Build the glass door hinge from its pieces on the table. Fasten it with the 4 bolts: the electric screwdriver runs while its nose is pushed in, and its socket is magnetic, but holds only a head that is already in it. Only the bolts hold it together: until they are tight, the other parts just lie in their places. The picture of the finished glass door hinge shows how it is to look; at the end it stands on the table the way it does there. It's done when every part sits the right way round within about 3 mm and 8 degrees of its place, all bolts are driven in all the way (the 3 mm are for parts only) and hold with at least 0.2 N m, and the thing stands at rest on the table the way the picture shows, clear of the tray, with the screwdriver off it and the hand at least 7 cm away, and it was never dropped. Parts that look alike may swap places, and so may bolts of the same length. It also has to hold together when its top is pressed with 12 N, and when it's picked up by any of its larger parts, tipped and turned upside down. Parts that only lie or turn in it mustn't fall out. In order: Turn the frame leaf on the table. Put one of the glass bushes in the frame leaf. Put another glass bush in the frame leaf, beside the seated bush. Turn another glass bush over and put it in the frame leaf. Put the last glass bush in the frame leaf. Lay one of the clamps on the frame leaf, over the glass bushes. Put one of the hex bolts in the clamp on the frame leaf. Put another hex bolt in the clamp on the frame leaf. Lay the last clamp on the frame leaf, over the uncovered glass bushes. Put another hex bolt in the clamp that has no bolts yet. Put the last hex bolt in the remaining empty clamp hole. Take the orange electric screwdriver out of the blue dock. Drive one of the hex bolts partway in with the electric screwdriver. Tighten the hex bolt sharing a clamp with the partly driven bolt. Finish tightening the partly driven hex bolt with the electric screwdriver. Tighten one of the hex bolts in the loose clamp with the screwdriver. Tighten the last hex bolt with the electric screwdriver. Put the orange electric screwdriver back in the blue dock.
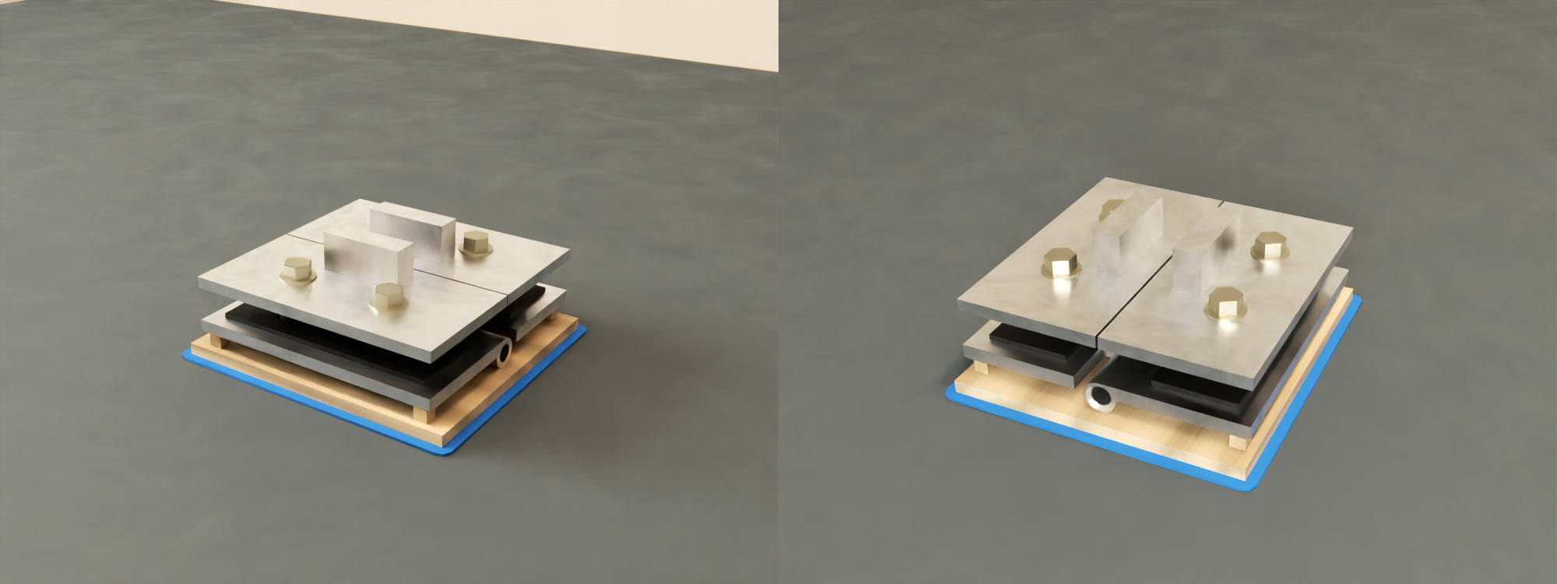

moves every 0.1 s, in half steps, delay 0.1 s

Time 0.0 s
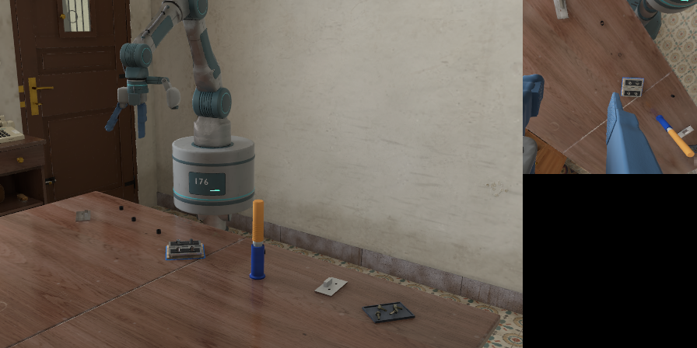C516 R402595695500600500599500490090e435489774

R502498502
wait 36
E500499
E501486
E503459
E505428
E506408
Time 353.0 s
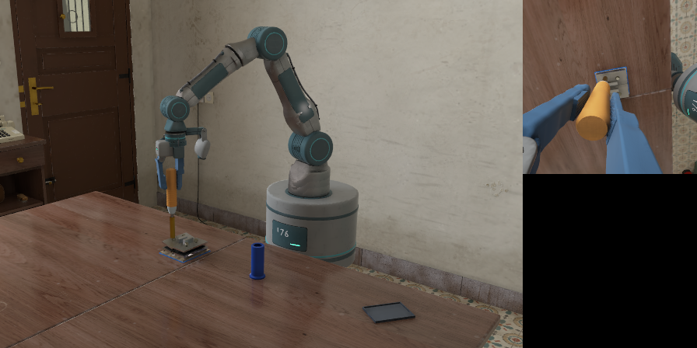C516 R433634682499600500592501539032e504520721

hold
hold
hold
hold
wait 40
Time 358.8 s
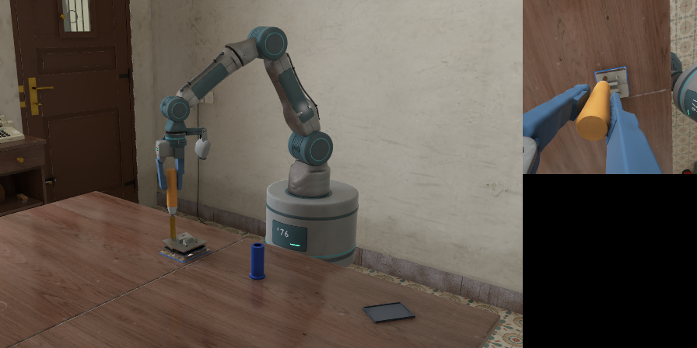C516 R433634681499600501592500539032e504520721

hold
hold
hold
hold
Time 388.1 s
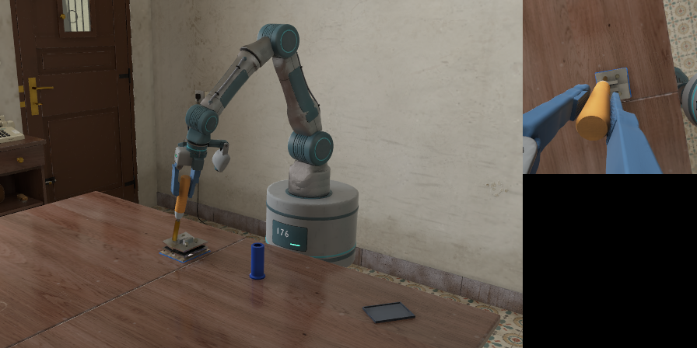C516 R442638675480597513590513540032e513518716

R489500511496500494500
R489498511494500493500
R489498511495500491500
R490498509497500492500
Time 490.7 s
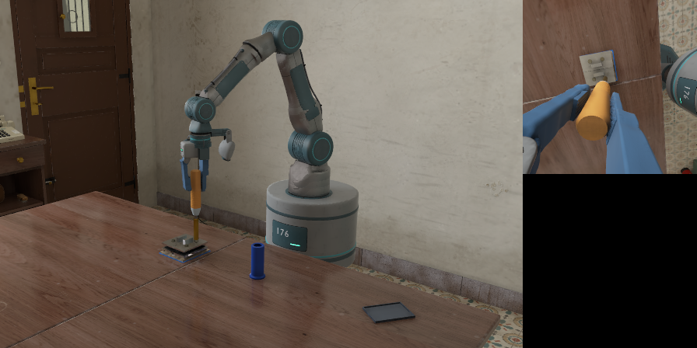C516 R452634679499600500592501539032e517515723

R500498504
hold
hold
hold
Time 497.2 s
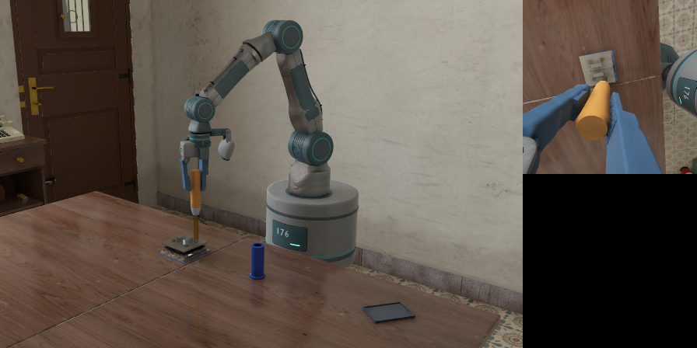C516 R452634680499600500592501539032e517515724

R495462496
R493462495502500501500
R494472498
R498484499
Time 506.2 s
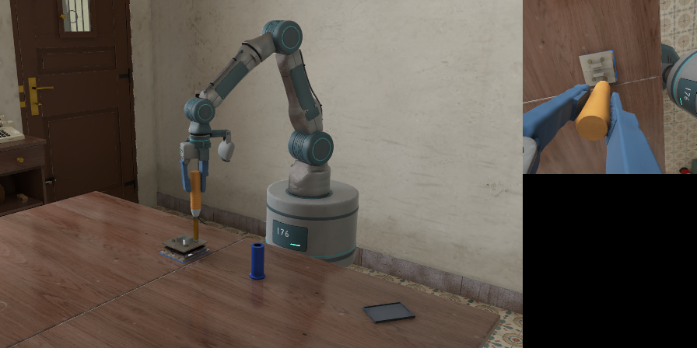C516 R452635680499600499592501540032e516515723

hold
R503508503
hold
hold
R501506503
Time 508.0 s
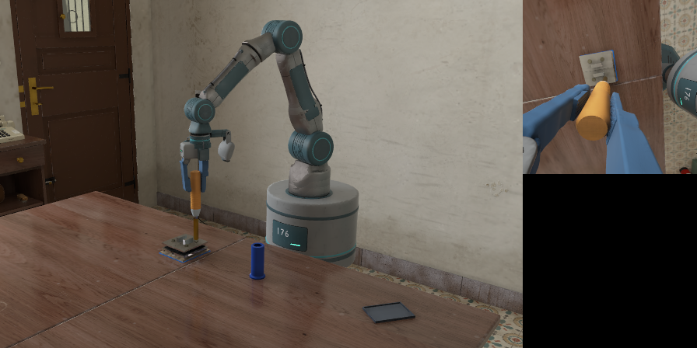C516 R452635680499600499592501540032e516515723

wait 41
R503502503
R502494505
R502488505
R501484503504502502500
R497474497
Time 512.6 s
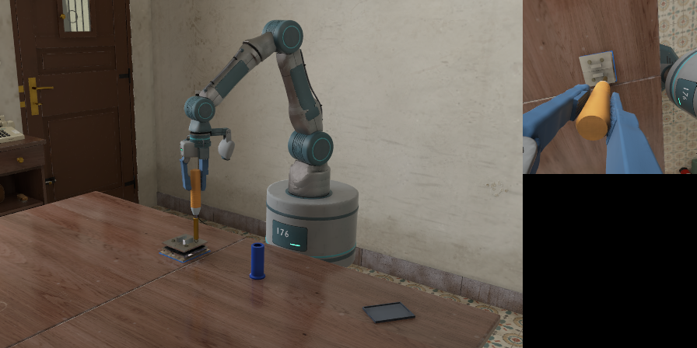C516 R452634680499600500592501540032e517515724

R494462493501500503500
R493462495
R493470495502500501500
R495480496
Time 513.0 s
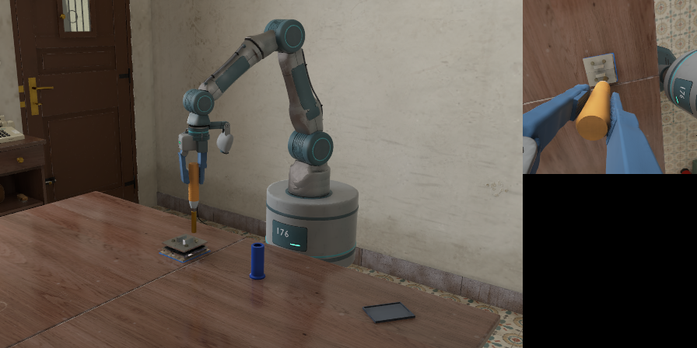C516 R451628679498600502592501539032e518514725

hold
hold
R502496501
hold
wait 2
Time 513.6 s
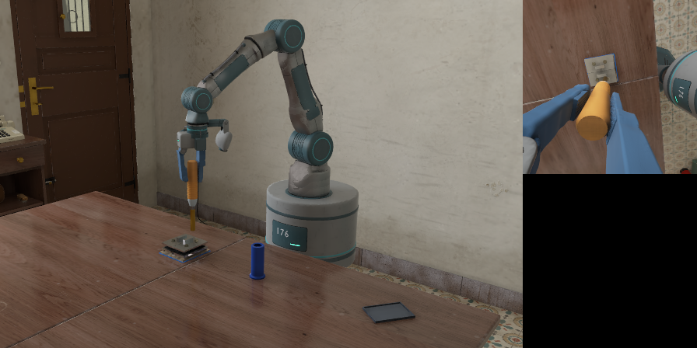C516 R450626678498600502592501539032e518514724

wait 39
R503496499502502501500
R508502492506500502500
R513510484510500502500
R518516477514500504500
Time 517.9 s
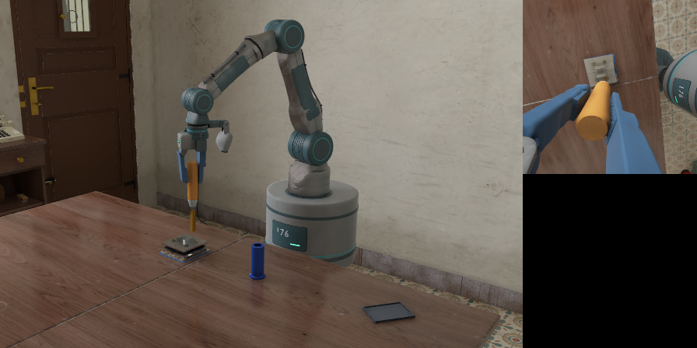C516 R450627677498600505592500539032e518514723

R516516477514500504500
R514514487508500501500
R510512498504500500500
R506508502
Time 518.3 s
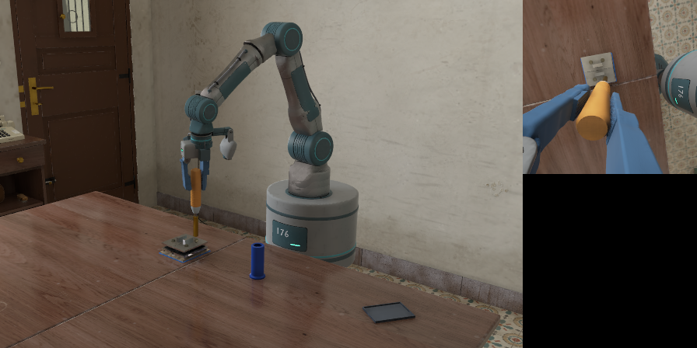C516 R453632673496599514592498539032e516516718

R501506503
hold
R502498501
hold
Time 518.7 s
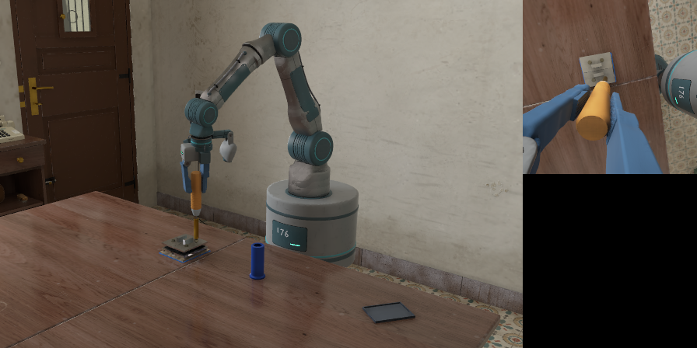C516 R453633673497599514592498539032e515517717

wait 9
R502496501
R500498500
hold
hold
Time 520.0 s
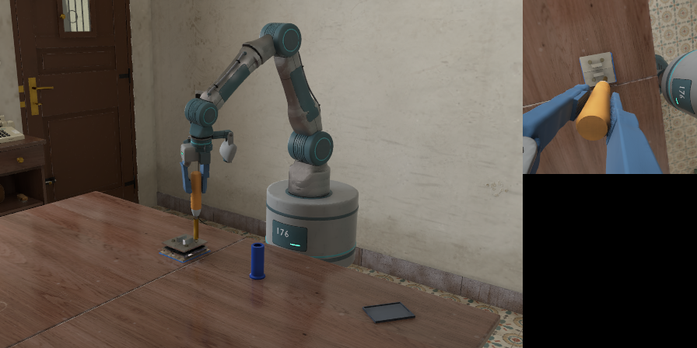C516 R453634673497599514592498539032e515517717

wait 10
R502498501
R502500501
R504502502
R504504502
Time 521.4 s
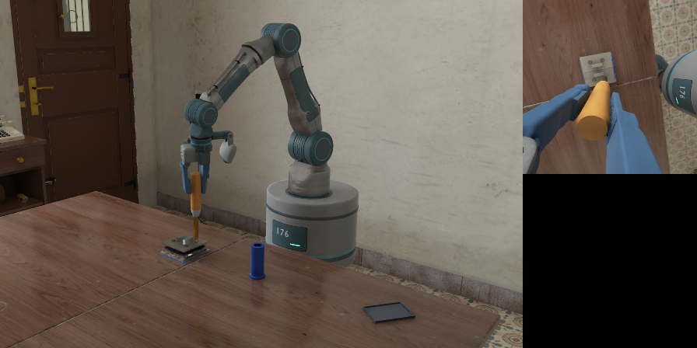C516 R453634673497599514592498539032e515517716

R501506503
R501504503
hold
R502502501
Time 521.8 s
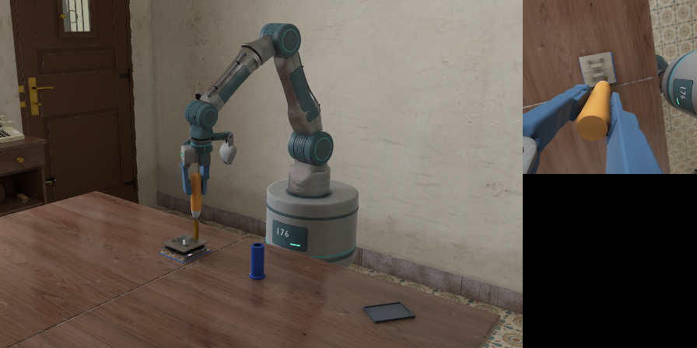C516 R453635673497599514592498539032e514517716

hold
hold
hold
hold
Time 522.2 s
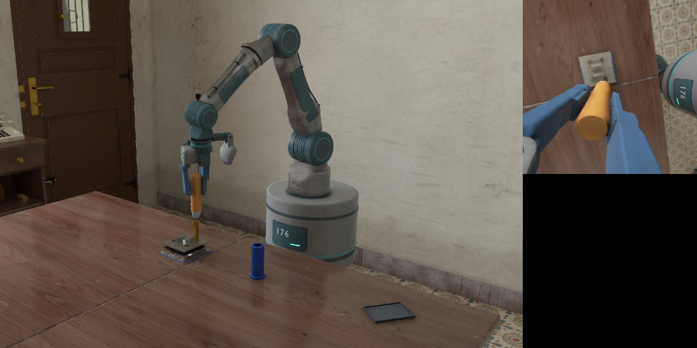C516 R453636673497599514592497539032e514518716

hold
hold
R502496501
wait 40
R501496503497500501500
R501496509496500500500
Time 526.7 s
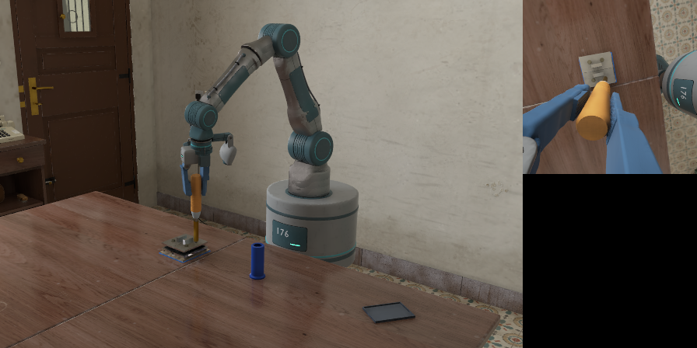C516 R453636673497599514592498539032e514517716

R501498513492500499500
R500498515489500500500
R500498515491500501500
R499498513492500499500
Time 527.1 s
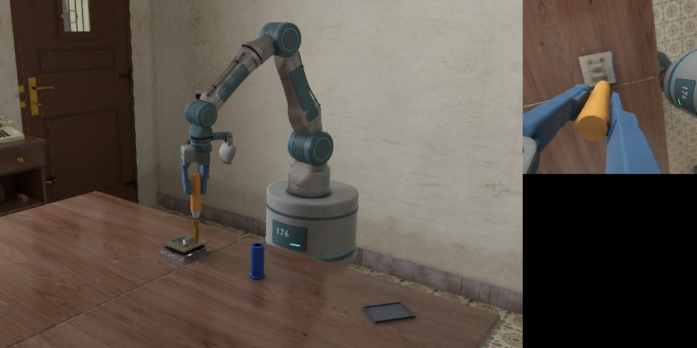C516 R453635676497600509592499539032e515516719

R499498513492500499500
R500498515492500499500
R502498512494500499500
R501498507496500500500
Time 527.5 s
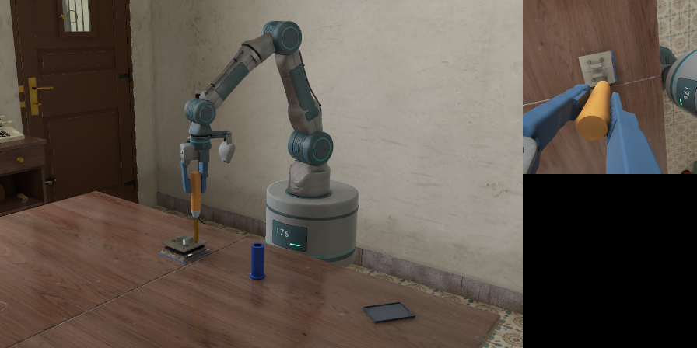C516 R452635679499600502592500539032e516515722

hold
hold
hold
hold
hold
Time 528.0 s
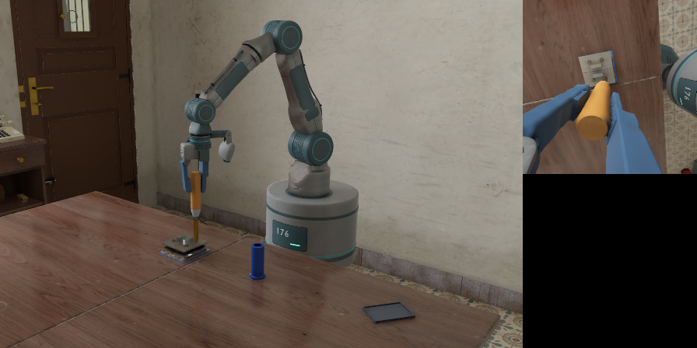C516 R452635679499600501592501539032e516515723

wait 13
R502500501
R502504501
R502506501
hold
R502504501
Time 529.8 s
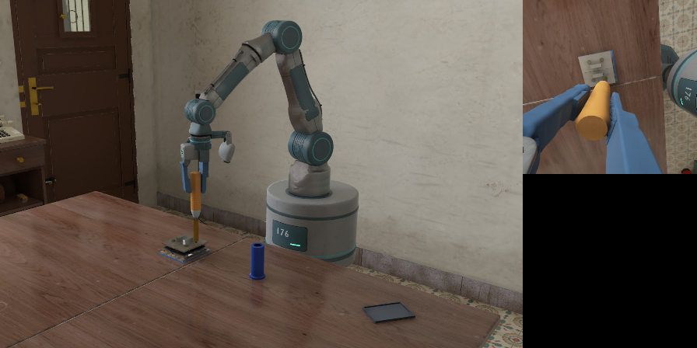C516 R452636679499600500592501539032e516515723

hold
R502506501
hold
R502506501
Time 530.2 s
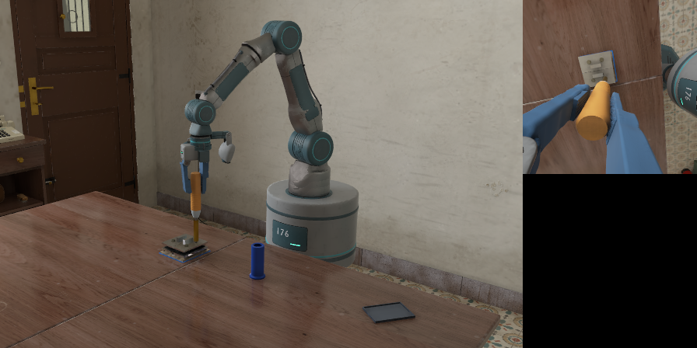C516 R452636679499600500592501539032e516515723

hold
R502506501
hold
R502506501
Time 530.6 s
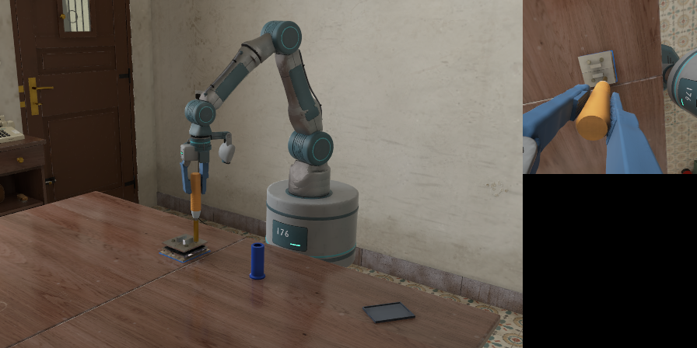C516 R452637679499600501592501539032e515515723

R502506501
R502506501
R502506501
R502506501
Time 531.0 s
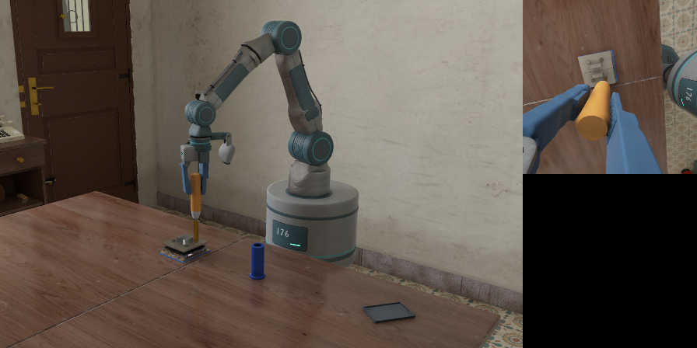C516 R452637679499600501592501539032e515515722

R502506501
R502506501
R502506501
R502506501
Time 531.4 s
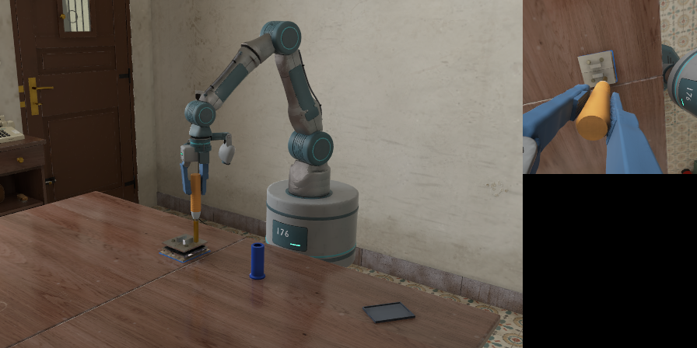C516 R452637679499600501592501539032e515516722

R502506501
R502506501
R502506501
R502506501
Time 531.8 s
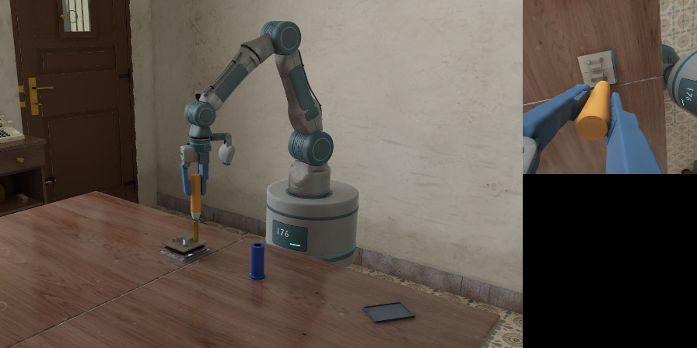C516 R452638679499600501592501539032e515516722

R502506501
R502506501
R502506501
R502506501
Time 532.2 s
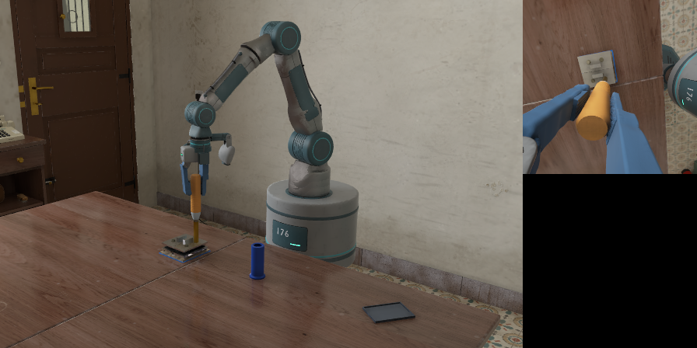C516 R452638679499600501592501539032e515516722

R502506501
hold
hold
hold
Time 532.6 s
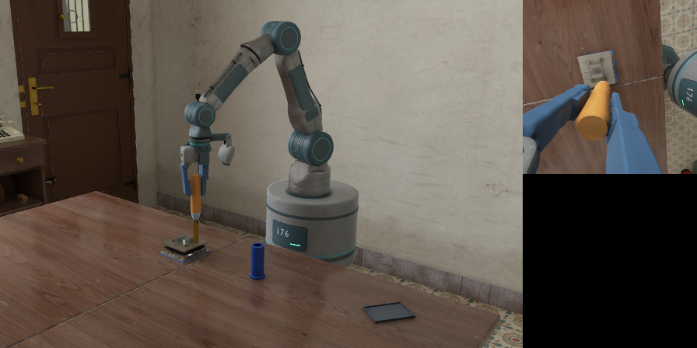C516 R452638679499600501592501539032e515516722

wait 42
R502502501
R504492502
R506478502
R506462502
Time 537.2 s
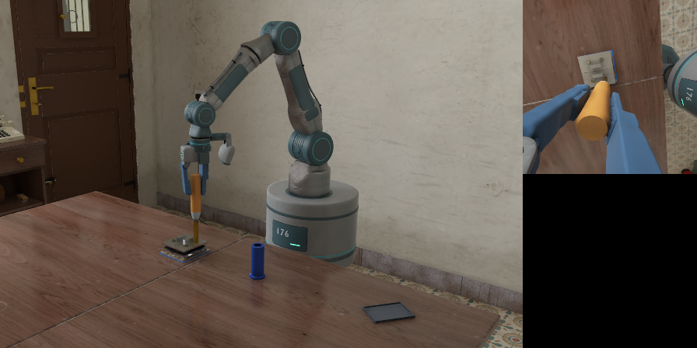C516 R452637679499600501592501539032e515516722

R511442494
R523430482
R538430466
R555438454
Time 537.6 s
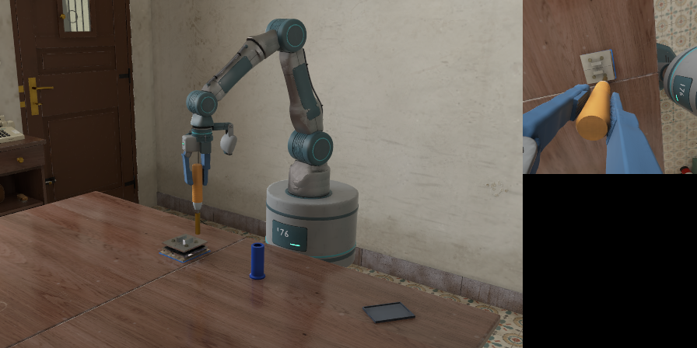C516 R455625677499600500592501539032e523513726

R566448443500500500500
R571456441
R571460441
R572464444
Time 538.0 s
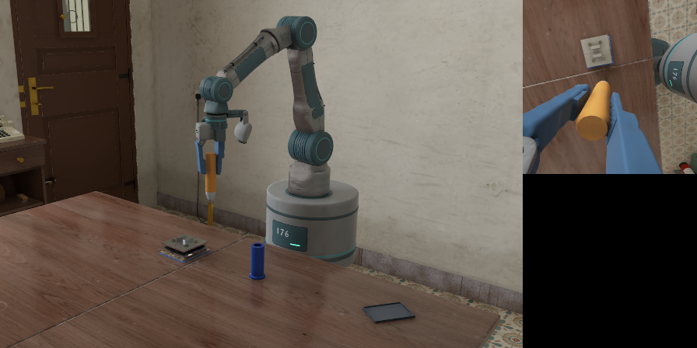C516 R467616666498600501592501539032e529511727

R574466444
R574468443
R575474441
R577484441
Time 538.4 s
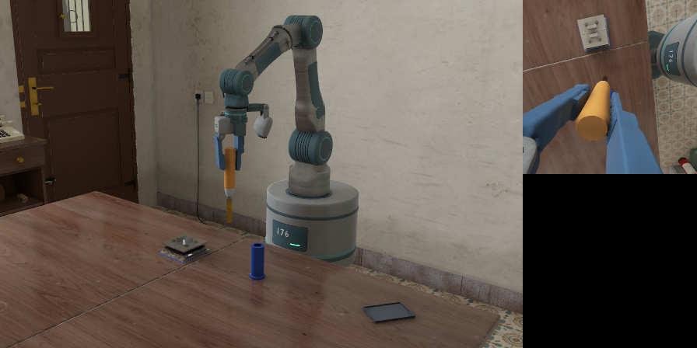C516 R482609654498600501592501539032e534511727

R575496445
R570510447
R555526458
R530542476
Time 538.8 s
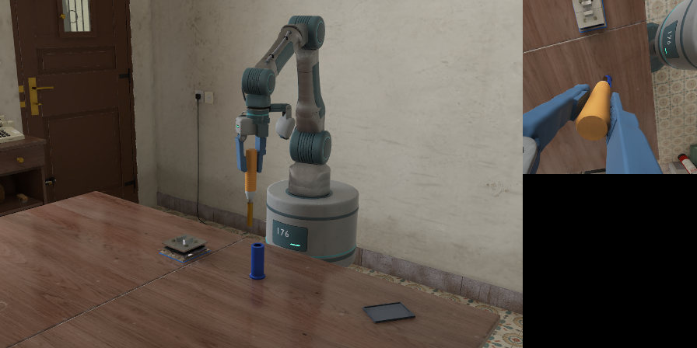C516 R498609642498600501592501539032e536511723

R512546492
R503540497
R501524498500500500500
R500510500
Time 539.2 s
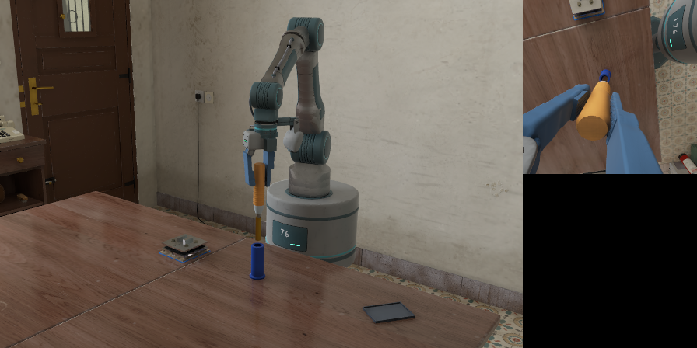C516 R503618638499600500592501539032e535513718

hold
hold
hold
hold
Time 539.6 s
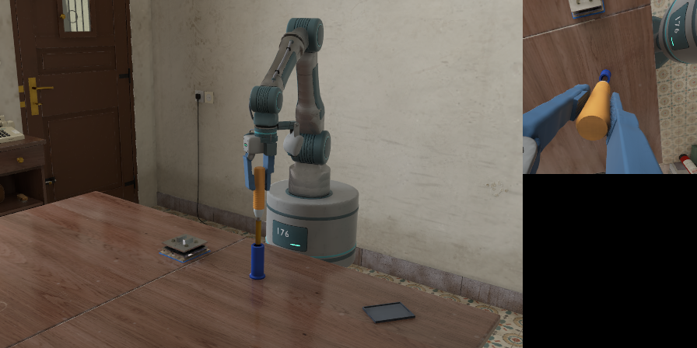C516 R503620638499600501592501539032e534513716

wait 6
R501498503
R500510500
R497528497497498501500
R497544497
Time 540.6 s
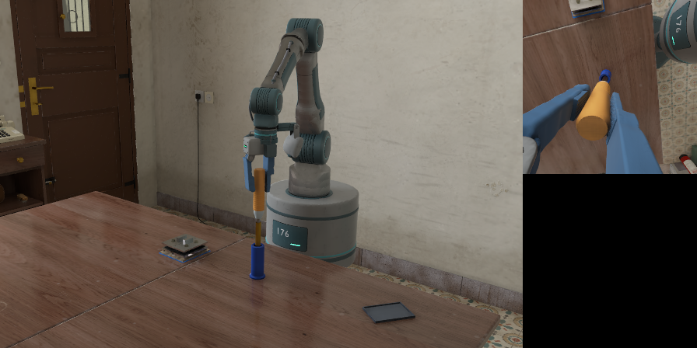C516 R502622637499600501592501539032e534513716

R497552497
R499552497
R502550501
R503544503
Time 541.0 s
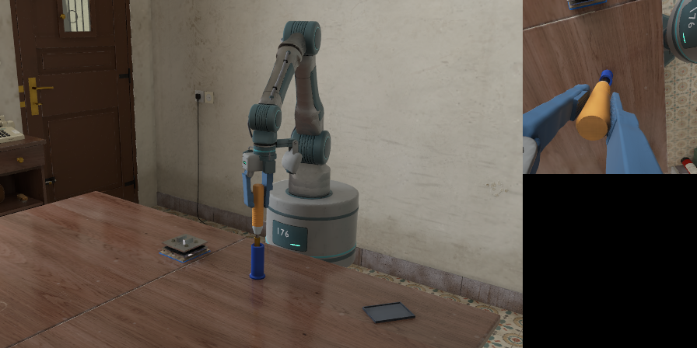C516 R502634636499600500592501540032e532515710

R502538505
R501526503
R501516503
R501510503
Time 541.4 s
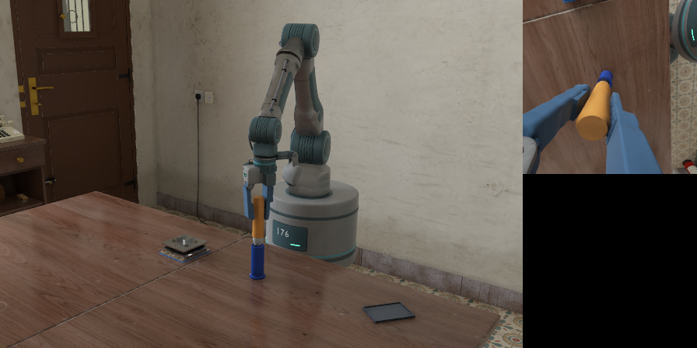C516 R502642636499600500592501540032e530517705

R501508503
R499504502
hold
hold
